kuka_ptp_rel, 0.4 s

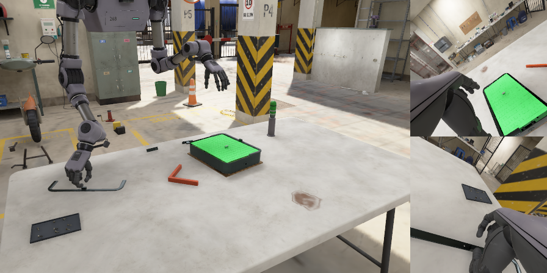R joints -10 8 61 -41 -43 96, 322 -421 26, 1 0 -100, 43 -90 1, 11, tips 16 28 108, 22 65 110, 5 43 74, -11 40 66, -27 38 60. L joints -14 7 130 11 -74 -4, 402 271 321, 8 -2 -100, -98 17 -9, 96, tips 15 13 122, 26 -106 124, 5 -106 125, -16 -106 122, -40 -102 103. Torso joints 676. Base. Camera 1399 -842 641, -64 68 -37, 73 69 -1

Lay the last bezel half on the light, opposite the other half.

R: PTP_REL {A1 0.39, A2 -0.13, A3 -0.16, A4 -0.02, A5 -0.07, A6 -0.09}
R: GRIP(11.0)
L: PTP_REL {A1 0.42, A2 0.29, A3 -0.22, A4 0.15, A5 -0.04, A6 0.15}
SET_base({forward 0.3, left -0.3, turn_left -0.06})
